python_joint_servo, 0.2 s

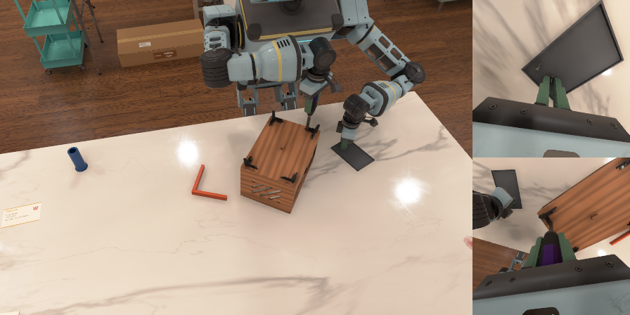R joints 131 15 -86 102 -75 94 54, 421 -5 280, 0 1 -100, 56 -83 -1, 29. L joints 76 44 -71 120 60 -95 -49, 397 185 16, 0 0 -100, 88 -48 0, 9. Torso joints 402. Base. Camera 1256 -431 1082, -63 13 -76, 20 98 -1
right.servo_j([2.285, 0.266, -1.494, 1.789, -1.312, 1.649, 0.946])
right.gripper.move(0.029)
left.servo_j([1.333, 0.774, -1.231, 2.101, 1.054, -1.652, -0.851])
left.gripper.move(0.009)
torso.move(0.402)
base.move(0.000, 0.000, 0.000)

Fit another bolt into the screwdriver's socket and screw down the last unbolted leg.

right.servo_j([2.278, 0.268, -1.498, 1.791, -1.317, 1.642, 0.945])
right.gripper.move(0.000)
left.servo_j([1.332, 0.774, -1.231, 2.101, 1.053, -1.651, -0.851])
